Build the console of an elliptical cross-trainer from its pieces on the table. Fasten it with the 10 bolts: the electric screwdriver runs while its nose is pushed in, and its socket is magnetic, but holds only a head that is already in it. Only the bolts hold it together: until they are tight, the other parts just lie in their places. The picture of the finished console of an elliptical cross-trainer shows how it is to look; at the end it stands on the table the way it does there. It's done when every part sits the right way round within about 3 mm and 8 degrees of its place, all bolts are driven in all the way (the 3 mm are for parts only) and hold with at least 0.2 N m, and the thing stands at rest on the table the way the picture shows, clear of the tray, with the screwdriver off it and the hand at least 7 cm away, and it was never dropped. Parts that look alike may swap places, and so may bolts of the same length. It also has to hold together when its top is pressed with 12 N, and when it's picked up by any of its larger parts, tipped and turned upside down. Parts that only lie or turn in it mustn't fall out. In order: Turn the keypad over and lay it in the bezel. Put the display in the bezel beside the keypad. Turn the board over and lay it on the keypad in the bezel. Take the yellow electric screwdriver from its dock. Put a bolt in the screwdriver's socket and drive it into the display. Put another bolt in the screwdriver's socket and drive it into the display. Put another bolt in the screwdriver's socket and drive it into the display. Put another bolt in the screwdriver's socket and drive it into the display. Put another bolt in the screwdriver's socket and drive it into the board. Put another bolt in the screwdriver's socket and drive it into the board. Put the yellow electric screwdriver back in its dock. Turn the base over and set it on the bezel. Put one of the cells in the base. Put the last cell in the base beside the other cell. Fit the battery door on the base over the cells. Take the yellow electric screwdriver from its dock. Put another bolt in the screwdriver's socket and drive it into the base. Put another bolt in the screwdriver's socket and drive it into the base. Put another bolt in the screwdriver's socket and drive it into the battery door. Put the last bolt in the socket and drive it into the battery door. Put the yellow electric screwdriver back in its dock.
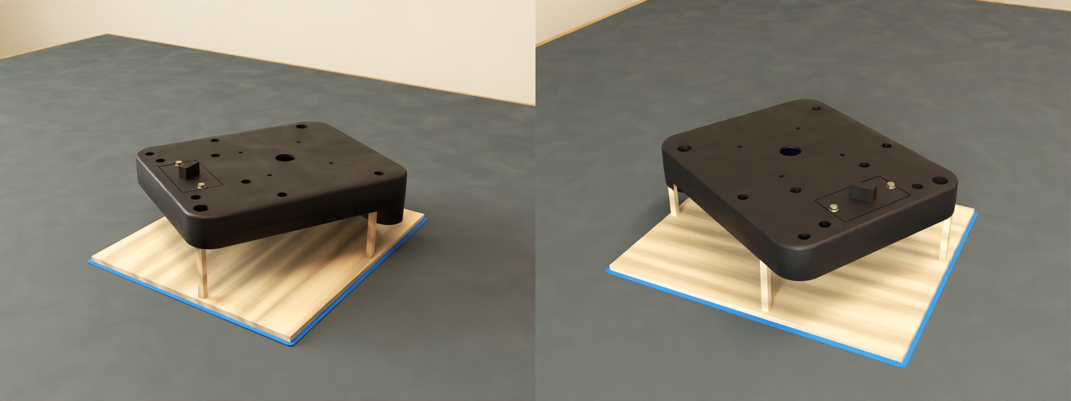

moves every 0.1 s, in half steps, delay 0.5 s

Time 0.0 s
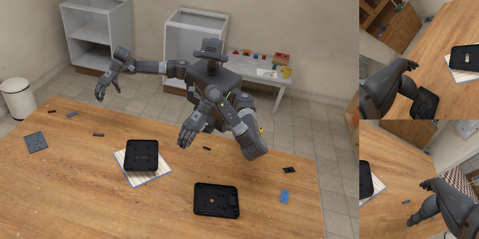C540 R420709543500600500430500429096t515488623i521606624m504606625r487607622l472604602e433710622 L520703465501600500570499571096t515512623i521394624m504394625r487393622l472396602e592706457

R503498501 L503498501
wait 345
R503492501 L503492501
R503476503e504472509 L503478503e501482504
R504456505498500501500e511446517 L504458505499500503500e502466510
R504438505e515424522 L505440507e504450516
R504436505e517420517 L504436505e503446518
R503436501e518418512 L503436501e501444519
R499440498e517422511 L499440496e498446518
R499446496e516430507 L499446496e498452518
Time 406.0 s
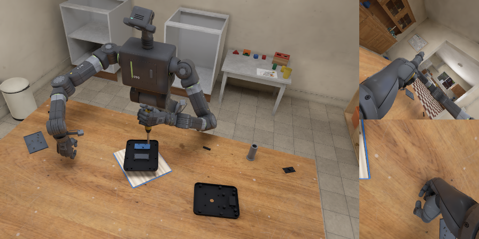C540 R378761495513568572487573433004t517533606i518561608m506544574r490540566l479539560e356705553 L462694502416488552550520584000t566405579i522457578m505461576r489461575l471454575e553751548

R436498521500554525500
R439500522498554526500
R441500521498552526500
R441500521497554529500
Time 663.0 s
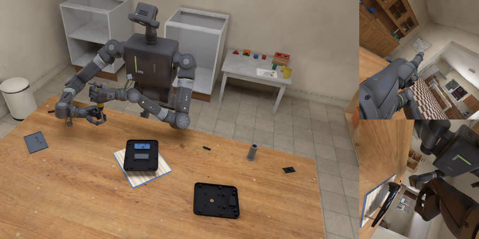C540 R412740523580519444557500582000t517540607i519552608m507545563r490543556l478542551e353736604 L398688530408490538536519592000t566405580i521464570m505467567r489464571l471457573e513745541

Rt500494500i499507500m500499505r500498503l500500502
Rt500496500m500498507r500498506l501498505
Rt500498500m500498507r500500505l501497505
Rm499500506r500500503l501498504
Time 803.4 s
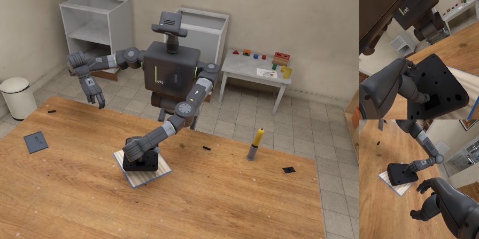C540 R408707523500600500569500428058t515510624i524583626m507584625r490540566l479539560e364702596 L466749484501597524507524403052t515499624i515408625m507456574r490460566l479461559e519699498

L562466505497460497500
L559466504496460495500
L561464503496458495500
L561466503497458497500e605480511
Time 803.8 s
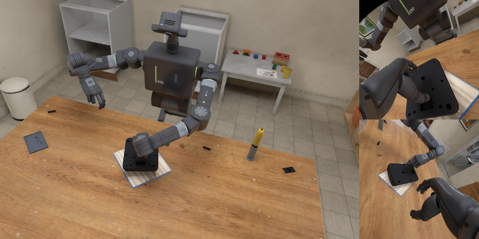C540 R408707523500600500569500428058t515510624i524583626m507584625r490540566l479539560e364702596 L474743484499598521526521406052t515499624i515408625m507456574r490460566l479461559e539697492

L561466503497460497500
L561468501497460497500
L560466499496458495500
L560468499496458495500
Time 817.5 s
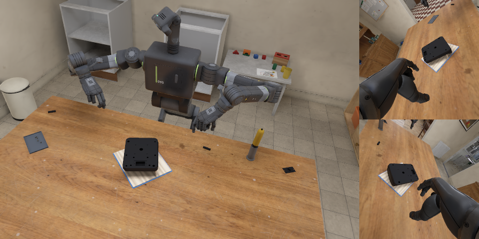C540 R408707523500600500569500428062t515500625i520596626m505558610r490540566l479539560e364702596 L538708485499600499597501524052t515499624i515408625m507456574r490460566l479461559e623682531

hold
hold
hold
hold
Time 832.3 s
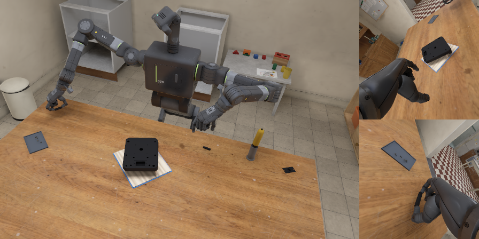C540 R337760569503599512420510441026t516519607i516575608m506544567r490541560l478540554e374663638 L538708485499600499597501524052t515499624i515408625m507456574r490460566l479461559e623682531

R589480430509462491500
R587482431509460491500t501502499
R584482432507460490500
R582484435506460492500
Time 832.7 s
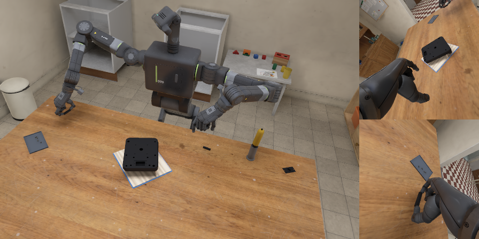C540 R355755556504598521437518425025t516519607i516575608m506544567r490541560l478540554e371666634 L538708485499600499597501524052t515499624i515408625m507456574r490460566l479461559e623682531

R580486441504460491500
R579488443504460491500
R577490442504460491500e495574429
R577490442502460492500
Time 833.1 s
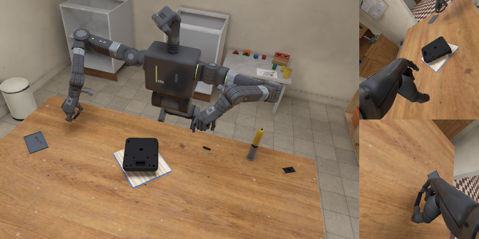C540 R372751543504596527460526412025t517519606i516575608m506544567r490541560l478540554e366679627 L538708485499600499597501524052t515499624i515408625m507456574r490460566l479461559e623682531

R574490444502460492500
R574494447500460491500t499502500
R570494447499460493500
R569494449499460493500
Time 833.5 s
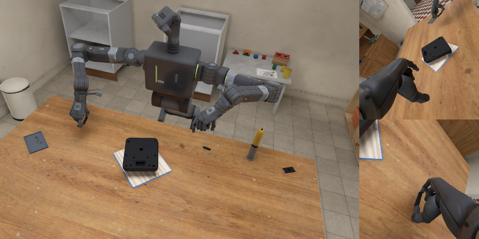C540 R387749532501595531487531406025t517519606i516575608m506544567r490541560l478540554e364695614 L538708485499600499597501524052t515499624i515408625m507456574r490460566l479461559e623681531

R569492449499460493500
R566492450497460492500
R566494452497460492500
R566496452495460491500
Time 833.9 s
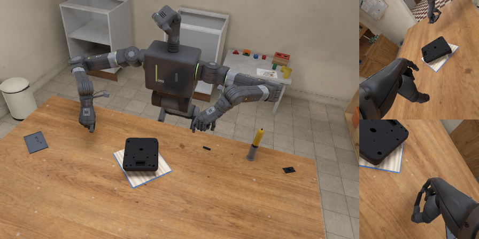C540 R401748522498595531514531406025t516519606i516575608m506544567r490541560l478540554e365705599 L538708485499600499597501524052t515499624i515408625m507456574r490460566l479461559e623681532

R566494450495460493500
R565494454495460493500
R561494456495462493500
R560496458493462492500
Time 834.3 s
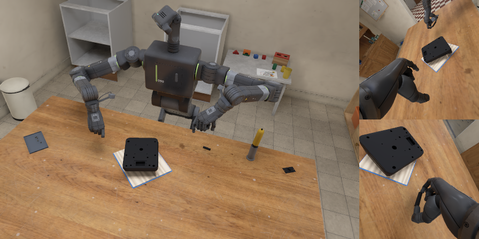C540 R414747512494596529540529413025t516519606i516575608m506544567r490541560l478540554e370712584 L538708485499600499597501524052t515499624i515408625m507456574r490460566l479461559e623681532

R560498458493460492500
R558498459491460491500
R558498459491460491500
R557498461491462491500
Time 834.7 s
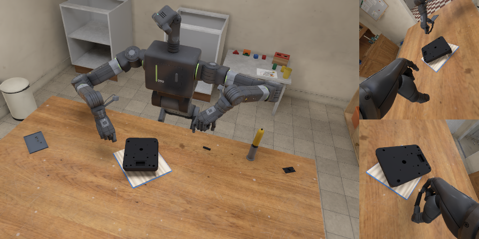C540 R426746502492597524563524426025t516519606i516575608m506544567r490541560l478540554e377716571 L538708485499600499597501524052t515499624i515408625m507456574r490460566l479461559e623681532

R555500460491460491500
R555502460491462491500
R558502459491460491500
R559504462489462490500
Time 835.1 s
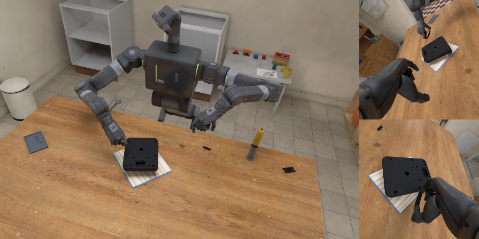C540 R437746494492598517581517444025t516519606i516575608m506544567r490541560l478540554e384718560 L538708485499600499597501524052t515499624i515408625m507456574r490460566l479461559e623681532

R556506463489462490500e548498452
R553508464489464490500
R549506464489464490500
R542512469490468493500
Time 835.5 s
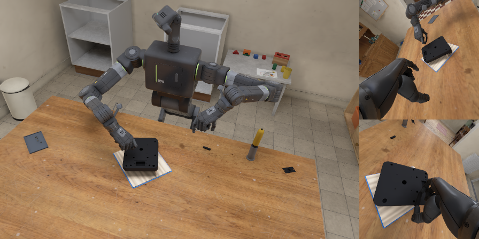C540 R449747485494599510594509467025t516519606i516575608m506544567r490541560l478540554e393719550 L538708485499600499597501524052t515499624i515408625m507456574r490460566l479461559e623681532

R534526476492476494500
R522536486495484496500
R509536495
R502524501
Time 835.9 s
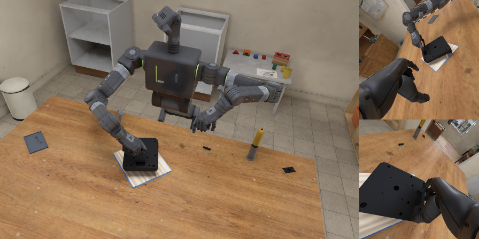C540 R459748477498600502600502491025t516519606i516575608m506544567r490541560l478540554e403718541 L538708485499600499597501524052t515499624i515408625m507456574r490460566l479461559e623682531

R498512504
Rt501502499
hold
hold
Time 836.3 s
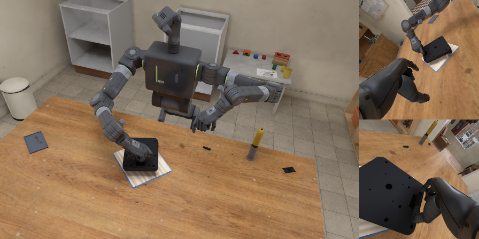C540 R465754473501600499600499504025t516519606i516575608m506544567r490541560l478540554e409719538 L538708485499600499597501524052t515499624i515408625m507456574r490460566l479461559e623681531

Rt500502500
E503501
E520504
E549509
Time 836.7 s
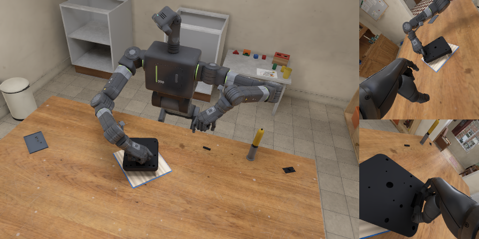C540 R465756473501600499600499504025t517519606i516575608m506544567r490541560l478540554e410720538 L538708485499600499597501524052t515499624i515408625m507456574r490460566l479461559e623681531

E584515
E613521
E629524
E629524
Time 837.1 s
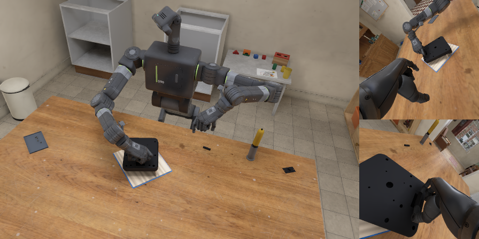C540 R464756473501600499600499503025t517519606i516575608m506544567r490541560l478540554e410720538 L538708485499600499597501524052t515499624i515408625m507456574r490460566l479461559e623681531

E612521
E579515
hold
hold
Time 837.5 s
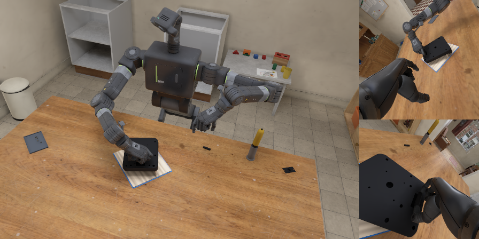C540 R464756473501600499600499503025t517519606i516575608m506544567r490541560l478540554e410720538 L538708485499600499597501524052t515499624i515408625m507456574r490460566l479461559e623681531

hold
Rt499502500
hold
hold
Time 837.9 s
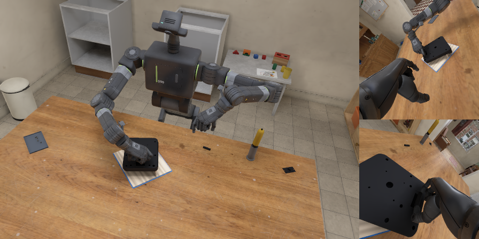C540 R464756473501600499600499503025t517519606i516575608m506544567r490541560l478540554e410720538 L538708485499600499597501524052t515499624i515408625m507456574r490460566l479461559e623681531

hold
hold
hold
hold
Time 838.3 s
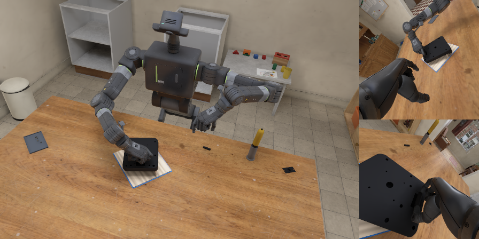C540 R464756473501600499600499503025t516519607i516575608m506544567r490541560l478540554e410720538 L538708485499600499597501524052t515499624i515408625m507456574r490460566l479461559e623681531

Rt501502499
hold
hold
Rt500502500
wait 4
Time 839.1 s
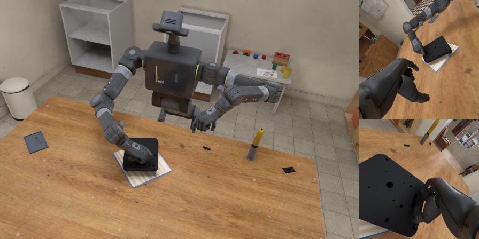C540 R464756473501600499600499503025t517519606i516575608m506544567r490541560l478540554e410720538 L538708485499600499597501524052t515499624i515408625m507456574r490460566l479461559e623681531

hold
hold
hold
hold
